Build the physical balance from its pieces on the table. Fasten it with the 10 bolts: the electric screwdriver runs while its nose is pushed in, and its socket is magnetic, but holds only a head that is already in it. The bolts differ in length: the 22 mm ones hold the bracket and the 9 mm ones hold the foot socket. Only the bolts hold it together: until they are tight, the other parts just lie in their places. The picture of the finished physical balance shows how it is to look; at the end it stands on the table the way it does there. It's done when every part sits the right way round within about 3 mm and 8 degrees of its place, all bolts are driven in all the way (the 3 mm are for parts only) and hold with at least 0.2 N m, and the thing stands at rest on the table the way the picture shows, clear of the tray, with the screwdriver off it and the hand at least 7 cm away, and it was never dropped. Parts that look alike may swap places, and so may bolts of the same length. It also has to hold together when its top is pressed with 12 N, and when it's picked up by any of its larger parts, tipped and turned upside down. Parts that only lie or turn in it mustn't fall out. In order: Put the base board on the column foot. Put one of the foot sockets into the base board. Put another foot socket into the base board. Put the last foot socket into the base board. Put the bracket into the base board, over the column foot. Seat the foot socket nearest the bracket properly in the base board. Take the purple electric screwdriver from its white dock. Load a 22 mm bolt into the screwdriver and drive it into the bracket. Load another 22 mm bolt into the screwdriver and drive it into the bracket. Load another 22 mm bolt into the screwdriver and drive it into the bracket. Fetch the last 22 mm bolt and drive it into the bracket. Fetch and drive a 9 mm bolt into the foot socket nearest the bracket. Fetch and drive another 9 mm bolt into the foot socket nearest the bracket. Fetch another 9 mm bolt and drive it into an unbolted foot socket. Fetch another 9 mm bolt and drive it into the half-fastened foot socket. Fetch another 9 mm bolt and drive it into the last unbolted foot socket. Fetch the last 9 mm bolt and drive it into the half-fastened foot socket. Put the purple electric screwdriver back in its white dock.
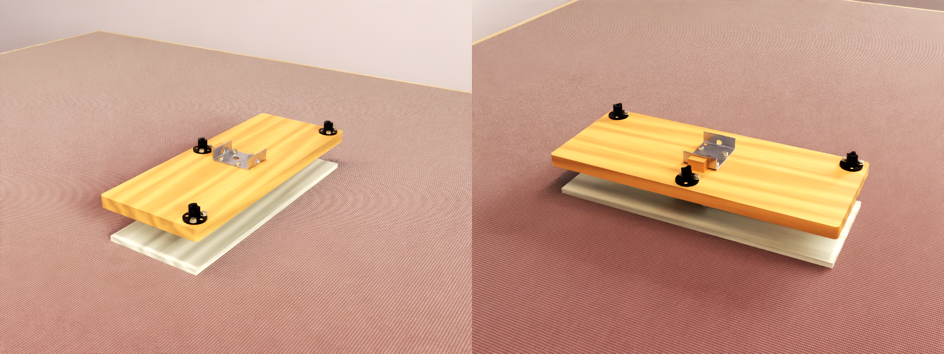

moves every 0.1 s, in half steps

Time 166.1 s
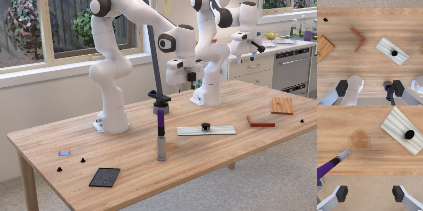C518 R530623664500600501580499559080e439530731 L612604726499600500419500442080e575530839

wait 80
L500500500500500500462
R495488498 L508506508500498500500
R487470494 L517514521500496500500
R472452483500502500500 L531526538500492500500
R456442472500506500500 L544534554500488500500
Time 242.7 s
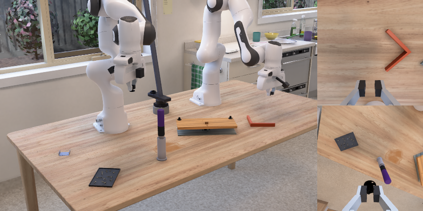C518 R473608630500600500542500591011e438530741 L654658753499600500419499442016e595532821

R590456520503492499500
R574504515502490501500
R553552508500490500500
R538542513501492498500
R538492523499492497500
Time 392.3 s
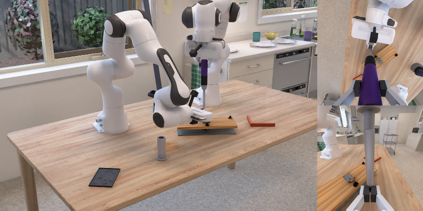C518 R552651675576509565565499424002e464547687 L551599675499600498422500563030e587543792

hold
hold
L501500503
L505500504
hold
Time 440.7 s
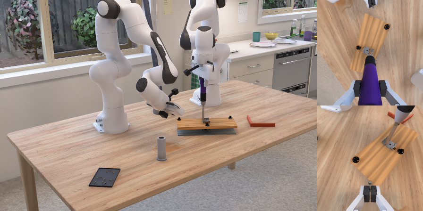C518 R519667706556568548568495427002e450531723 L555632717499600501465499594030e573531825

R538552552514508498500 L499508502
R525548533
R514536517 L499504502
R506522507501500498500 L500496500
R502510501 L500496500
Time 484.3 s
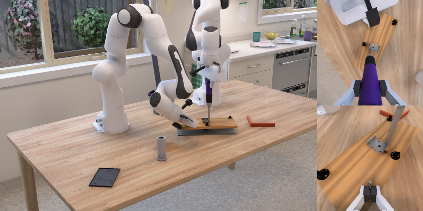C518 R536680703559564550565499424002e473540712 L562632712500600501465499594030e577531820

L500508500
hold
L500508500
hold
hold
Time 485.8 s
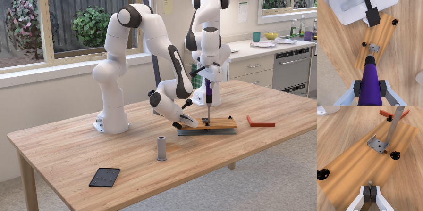C518 R536680703559564550565499424002e473540712 L562633712500600501465499594030e577531819

hold
L500508500
hold
hold
hold
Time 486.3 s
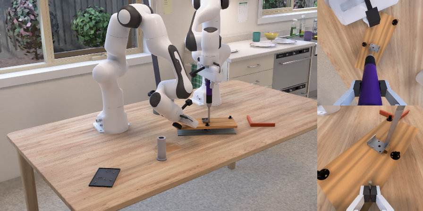C518 R536680703559564550565499424002e473540712 L562633711500600501465499594030e577531819

L500508500
hold
L500508500
hold
hold
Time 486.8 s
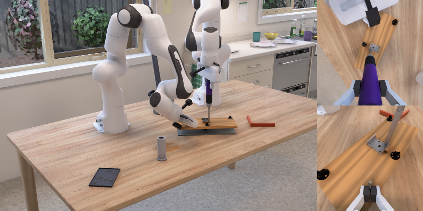C518 R536680703559564550565499424002e473540712 L562633711500600501465499594030e577531819

L499508502
hold
hold
L500508500
hold
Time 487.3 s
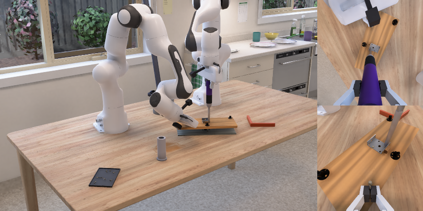C518 R536680703559564550565499424002e473540712 L562633712500600501465499594030e577531819

hold
hold
hold
hold
hold
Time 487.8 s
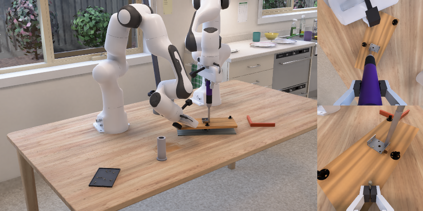C518 R536680703559564550565499424002e473540712 L562633712500600501465499594030e577531819

L500508500
hold
hold
hold
hold
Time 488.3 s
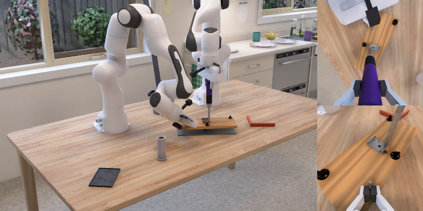C518 R536680703559564550565499424002e473540712 L562634711500600501465499594030e577531819

hold
hold
L499508502
hold
hold
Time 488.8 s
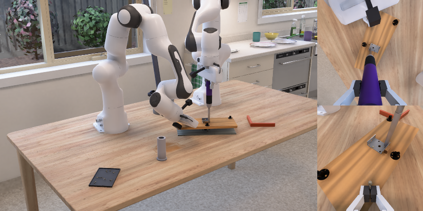C518 R536680703559564550565499424002e473540712 L562634712500600501464499593030e577531819

hold
hold
L500508500
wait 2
L500508500
hold
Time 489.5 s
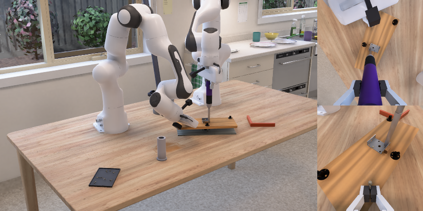C518 R536680703559564550565499424002e473540712 L562634712500600501465499594030e577531819

hold
hold
L500506500
L500502500500496500500
L500498500500492500500
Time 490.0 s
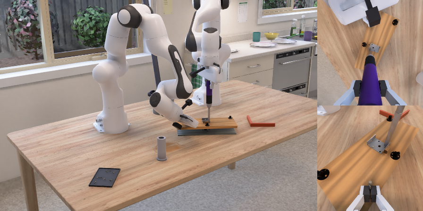C518 R536680703559564550565499424002e473540712 L562633711500600501464499593030e577531819

L500496500
L500496500
L500494500
L500492500
L500488500
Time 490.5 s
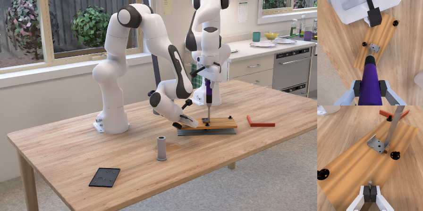C518 R536680703559564550565499424002e473540712 L562633712500600501462499592030e577531820

L500488500
hold
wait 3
L500498500
R496492498 L500484500
R491474491 L500464500
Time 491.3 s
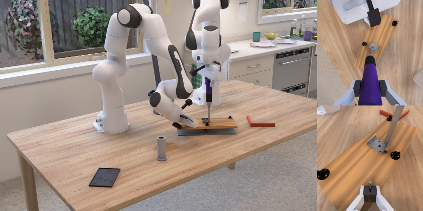C518 R536679703558564550565499424002e472540712 L562631712499600501462498592030e577531821

R490448474505500493500 L496442489498514499500
R494432458514498484500 L493428477500534500500
R514430445522498475500 L488422458500550500500
R537434436527500468500 L485426441500558500500
R551440429531500464500 L481432430500560500500
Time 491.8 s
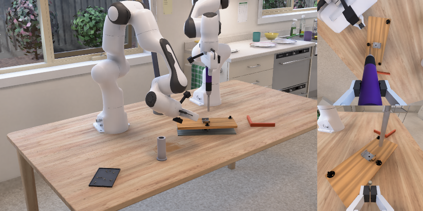C518 R538663692567547557566499424002e464537709 L560613704500600501494499600030e577531819

R556446429531500464500 L480434428500562500500
R553454436530500467500e542538449 L477436429499562502500
R548460447526500470500 L476436430499562502500
R535470461519502478500 L477438433499560502500
R524480471514502484500 L478444436500556500500
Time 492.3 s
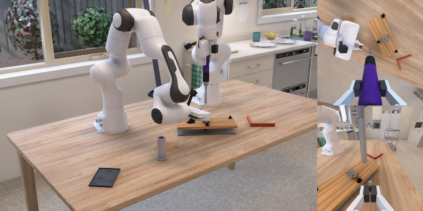C518 R550652677575515565566499424002e472545698 L554596685500600502550498586030e581537802

R514488484 L483462444500544500500
R505496493504500495500 L486484457499530502500
L492502473497516501500
L497514488
R500500500 L497514497
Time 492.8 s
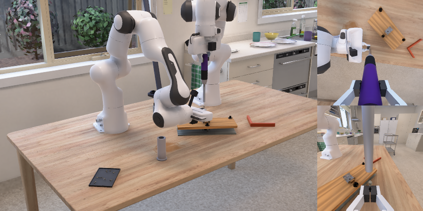C518 R552650674576509565565499424002e473547696 L551593675500600501570499571030e582543791

hold
hold
hold
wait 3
L500502500
L501510498
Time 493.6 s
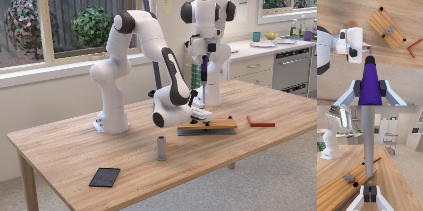C518 R552651674576509565565499424002e473547696 L551594675500600501570499571030e582543791

L501516498
L500516500
L500512500
L500508500
L502504496
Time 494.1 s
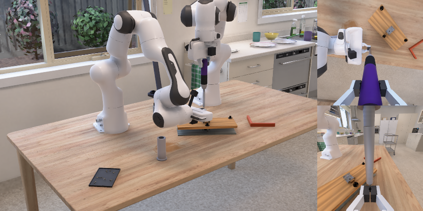C518 R552651674576509565565499424002e473547696 L551598675500600501570499571030e582543791

R500498500 L504500495
L503500499
L501500507
L498500505
L495500498
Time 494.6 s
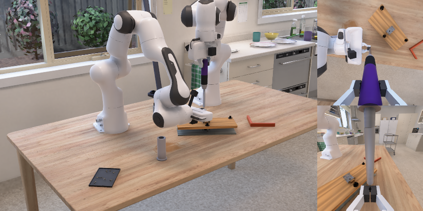C518 R552650674576509565565499424002e473547696 L551598675500600500570500571030e582542792

L496502494
L506502496
L505500502
L499502506
L494502504
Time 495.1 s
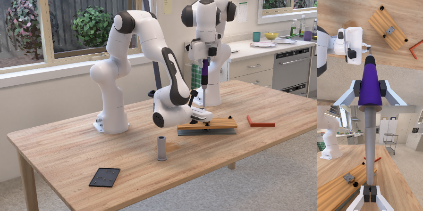C518 R552651674576509565565499424002e473547696 L551598675500600501570500571030e582543792

L496502494
L501502494
L503500499
L503500503
hold
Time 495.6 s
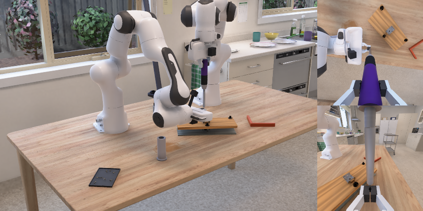C518 R552651674576509565565499424002e473547696 L551598675500600501570499571030e582543791

hold
L500500500
hold
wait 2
L500500500500496500500
L500500500500462500500
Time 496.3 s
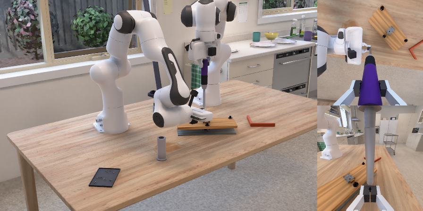C518 R552651674576509565565499424002e473547696 L551598675500600501567499574030e582543791

L499500502500418500500
L497500501500394500500
L498498499502390501500
L499500497502390501500
L499498497502390501500
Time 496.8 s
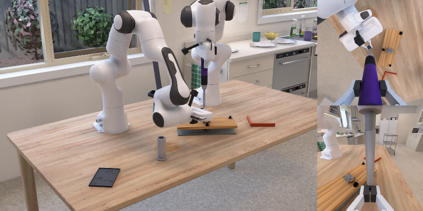C518 R552650674576509565565499424002e473547696 L551598675499600501475499597030e580543792

L498498499500390500500
L500500500500392500500
L498500499500426500500
L500500500500470500500
hold
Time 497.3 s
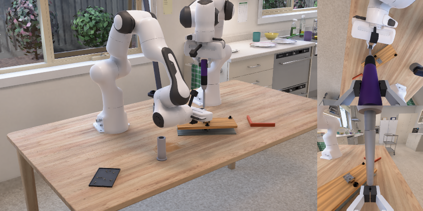C518 R552650674576509565565499424001e473547696 L551598674500600500421500562030e579542792

hold
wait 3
R500500500500500500514
R500500500500500500509
hold
hold
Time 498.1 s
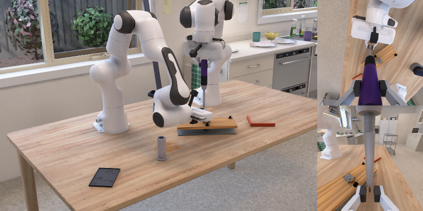C518 R552650674576509565565499424010e473547696 L551599674499600500422499562030e579542792

hold
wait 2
R495502496
R491504491
R488506488
R489506491
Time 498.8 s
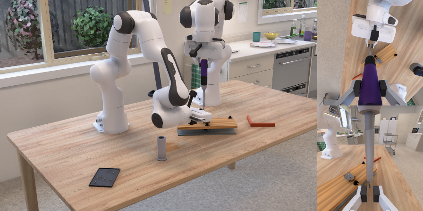C518 R550651673576509565565499424010e473547695 L551599674499600500422500562030e579542792

R492504494
hold
hold
hold
hold
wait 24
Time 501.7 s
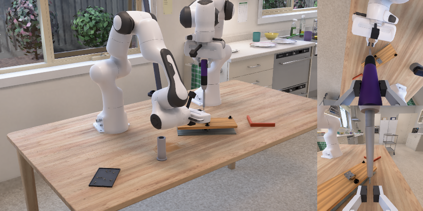C518 R549652672576509565565499424010e473548694 L551599674499600500422499562030e579542792

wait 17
R492500494498500499500 L499500506500502500500
R478496486496500500500 L502504521500508500500
R459494469484498497500 L504512539500516500500
R441492454464494493500 L509528559500522500500
R427490443449492491496 L511544575500528500500
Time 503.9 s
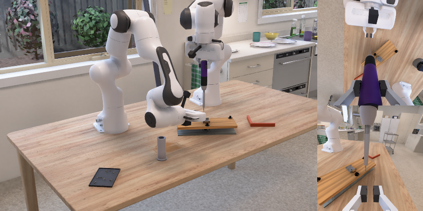C518 R541651666575515564566487426010e469545694 L552602682499600500429499570030e579538800

R421486441445488491500 L512550582500532500500
R418488439442486492500 L509550583502532501500
R416490439442484492504 L510548581503532499500
R418492439443480495500 L510546577503530499500
R418496439443476495500 L509546569500528500500
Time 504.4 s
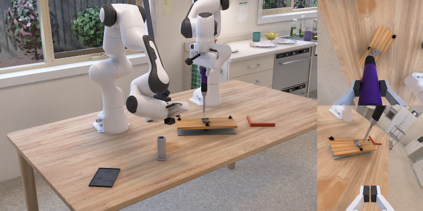C518 R520648651569542559572448453003e458539698 L555616703499600500453499588030e577532818

R418500439445474495500 L507542553500524500500
R414508442447472496500 L503532532502516501500
R412516441447470496500 L501524513503508499500
R414520442449466497500 L500520504
R415524440450464500500 L499516502
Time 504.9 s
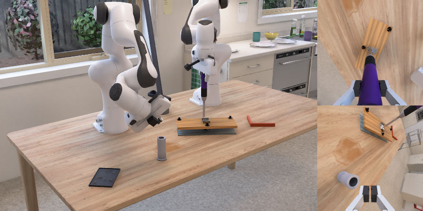C518 R497650635557565549574433503003e452537699 L555625711499600501464499593030e576531822

R415530440452464500500 L500506500
R416538443455462504500
R419542442456460505500
R423544442458458505500e515514476
R420546443457456507500
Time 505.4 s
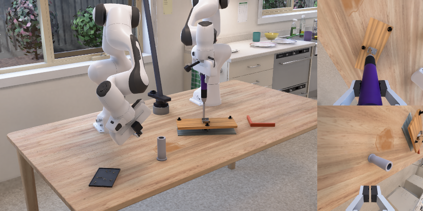C518 R475659620541584536564446555003e452540694 L555626711499600501464499593030e576531822

R423548446461454509500
R421550445463454510500
R423552446464452512500
R423552446466452513500
R425554447469450517500
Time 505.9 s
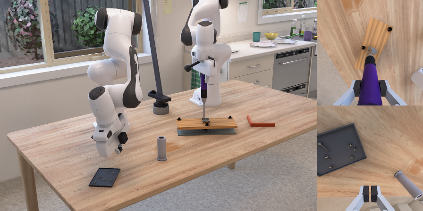C518 R454672606521596519534475591003e455545685 L555626711499600501464499593030e576531822

R425552447470450517500e516536459
R431548449474452519500
R438546457478458519500
R457544470485468515500
R477538483490482509500
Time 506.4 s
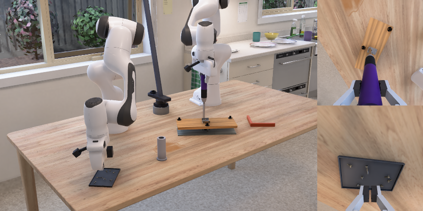C518 R437684594502600503496497600003e457554675 L555626711499600501464499593030e576531822

R492530494494492504500
R498526499
R500520500
hold
hold
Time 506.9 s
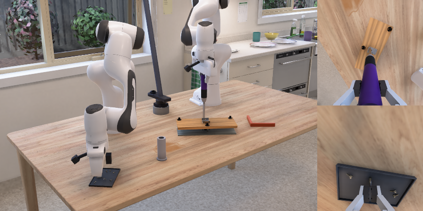C518 R436690593500600500493500600003e457558672 L555626711499600501464499593030e576531822

hold
R502500501
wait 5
R500500500500504500500 L500502500
R499502497500512500500 L500508500
R499504497500524500500 L499510502
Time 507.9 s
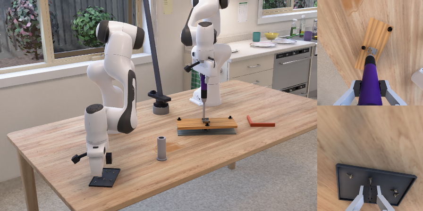C518 R436690593500600500497500600003e458558672 L555627711499600501464499593030e576531821

R500504496500534500500 L497508501
R500504496500536500500 L498504499
R498504495500534500500 L500504500
R499504497500524500500 L500502500
R501504498500514500500
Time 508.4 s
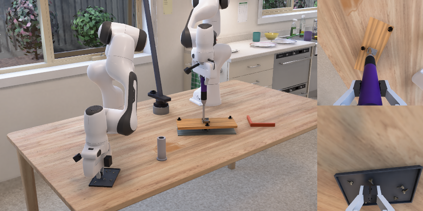C518 R436691592500600500526500597003e460560671 L555629712499600501464499593030e577531821

R500504500 L500498500
hold
R497502501
R497502503
R495500502
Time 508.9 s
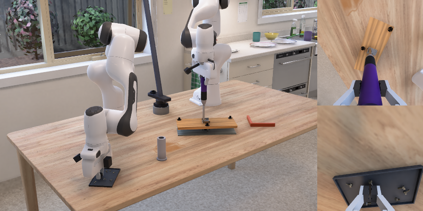C518 R436692592500600500528499596003e460560671 L555629712499600501464499593030e577531821

R496498500
R496500500
R497500503
hold
R501498503
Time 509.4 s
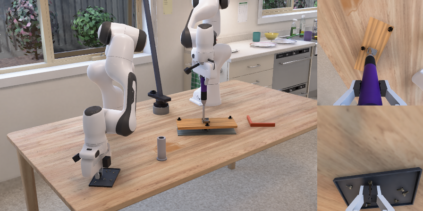C518 R435692593500600500528500596003e459560671 L555629712499600501464499593030e577531821

R504498502
R504496502500498500500
R504496502500492500500e507500503
R502498501500482500500
R504500502500472500500
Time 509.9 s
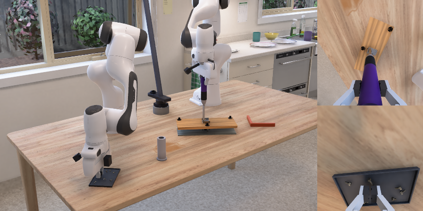C518 R436691593500600500521500598003e460560671 L555629712499600501464499593030e577531821

R501498503500466500500
R504496502500466500500
R502498501500474500500
R502500501500484500505
hold
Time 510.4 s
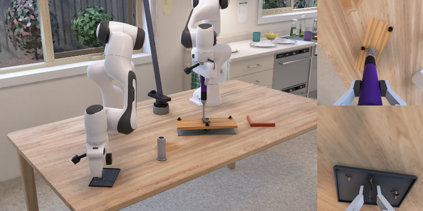C518 R436691594500600500496500600006e458558671 L555629712499600501464499593030e577531821

hold
hold
hold
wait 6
R500500500500498500500
R501502503500490500500
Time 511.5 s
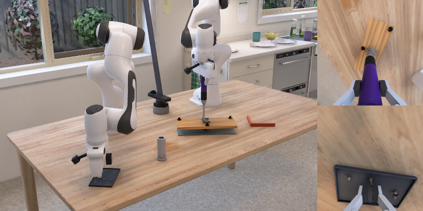C518 R436691594500600500494500600007e458558671 L555629712499600501464499593030e577531821

R500502504500484500500
R500504504500486500500
R499504502500490500500
R499506502
R498504499500498500500
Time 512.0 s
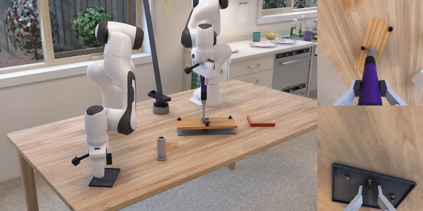C518 R436692595500600500485500599007e457558671 L555629712499600501464499593030e577531821

R500504500
R500504500
R500504500
R500504500
hold
